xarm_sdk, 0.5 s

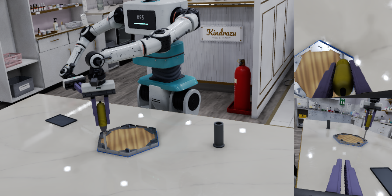R 361 -260 90, 17 96 -23, 98 -17 0, 8. L 636 235 141, 0 1 -100, 81 -59 -1, 34. Base. Camera 1464 1358 721, -66 -68 -34, -70 71 -7
right.set_servo_cartesian([361.0, -260.3, 90.1, 179.4, -76.6, 80.5])
right.set_gripper_position(53)
left.set_servo_cartesian([636.2, 235.0, 141.2, -179.6, -0.3, 53.7])
left.set_gripper_position(224)
base.move(0.0, 0.0, 0.0)

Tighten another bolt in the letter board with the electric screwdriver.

right.set_servo_cartesian([361.2, -260.3, 90.9, 179.4, -76.5, 80.5])
right.set_gripper_position(59)
left.set_servo_cartesian([634.9, 235.0, 141.3, -179.7, -0.5, 115.9])
left.set_gripper_position(159)
